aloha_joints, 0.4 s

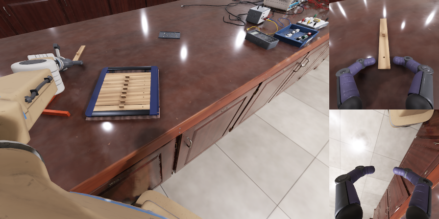R joints 140 39 -128 92 -84 34 53, 414 -366 175, 0 0 -100, 17 99 0, 39, tips 0 -28 130, 0 27 131. L joints 69 38 102 29 12 -37 -6, 505 822 4, 73 46 -50, 54 -84 0, 37, tips 0 27 130, 0 -27 131. Torso joints 359. Base. Head 28 50. Camera 106 37 463, 56 30 -77, 47 -88 0
[1.204, 0.663, 1.782, 0.509, 0.217, -0.639, -0.107, 0.30, 0.000, 0.027, 0.130, 0.000, -0.027, 0.131, 2.450, 0.687, -2.232, 1.609, -1.459, 0.588, 0.920, 0.31, 0.000, -0.028, 0.130, 0.000, 0.027, 0.131, 0.359, 0.000, 0.000, 0.000, 0.489, 0.874]

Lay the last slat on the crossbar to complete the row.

[1.172, 0.741, 1.789, 0.337, 0.185, -0.562, -0.067, 0.30, 0.000, 0.027, 0.130, 0.000, -0.026, 0.131, 2.449, 0.686, -2.232, 1.608, -1.459, 0.587, 0.920, 0.31, 0.000, -0.028, 0.130, 0.000, 0.027, 0.131, 0.359, 0.000, 0.000, 0.000, 0.489, 0.874]
